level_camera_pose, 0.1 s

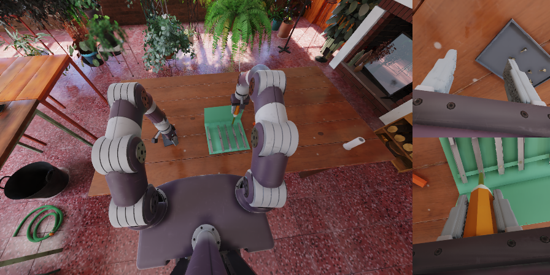R 186 657 565, -1 100 0, -99 -1 -11, 35. L -214 758 418, 8 100 1, -73 5 68, 70. Base. Camera 1585, 0 87 50, 100 0 0
R547664391499600500401499489035 L447690354508600501427505568070 B500500500

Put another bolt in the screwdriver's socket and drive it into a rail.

R547664391499600500401499489025 L444689357503600500457501590070
